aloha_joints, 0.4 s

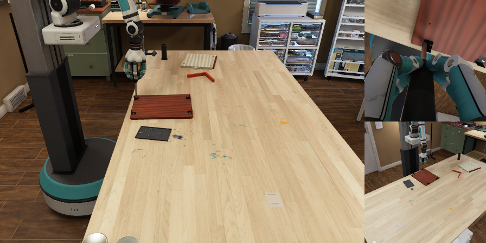R joints 17 32 130 -2 21 107, 410 -109 900, -6 1 -100, -54 -84 3, 24, tips 0 -19 145, 14 -4 146, 11 13 145, -13 21 145, -25 -7 146. Torso joints 780. Base. Camera 683 -1569 1505, -2 86 -52, 100 2 0
[0.300, 0.561, 2.273, -0.027, 0.363, 1.864, 0.15, 0.000, -0.019, 0.145, 0.014, -0.004, 0.146, 0.011, 0.013, 0.145, -0.013, 0.021, 0.145, -0.025, -0.007, 0.146, 0.780, 0.000, 0.000, 0.000]

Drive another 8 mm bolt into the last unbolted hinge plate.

[0.302, 0.571, 2.274, -0.025, 0.362, 1.860, 0.06, 0.000, 0.006, 0.128, -0.021, 0.006, 0.117, -0.012, -0.015, 0.117, 0.005, -0.010, 0.120, 0.012, 0.004, 0.120, 0.780, 0.000, 0.000, 0.000]
